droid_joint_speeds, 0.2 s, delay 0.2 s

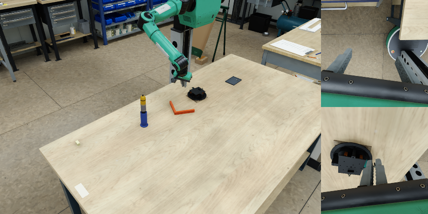R joints 67 83 -95 84 -67 71 64, 441 -584 100, -12 36 -93, -95 -32 0, 6. L joints 60 103 -42 129 -73 100 19, 337 474 407, 0 0 -100, -19 -98 0, 92. Torso joints 695. Base. Camera 1376 -1686 960, -59 56 -59, 69 73 0

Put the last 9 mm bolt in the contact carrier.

[0.24, -0.15, -0.21, -0.09, 0.02, 0.01, 0.08, 1.00, 0.01, -0.02, 0.04, -0.02, 0.02, 0.05, 0.01, 0.16, -0.015, 0.000, 0.000, 0.00]
